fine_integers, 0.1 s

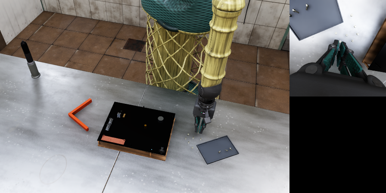R 568 -336 803, 1 -2 -100, -73 -69 1, 7. Base. Camera 1094 -893 1762, -60 33 -73, 48 88 0
56836,-33608,80296,28664,-12367,243,668,0,0,0

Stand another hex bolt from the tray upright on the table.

56628,-33625,79265,28640,-12188,609,782,-11,1,1
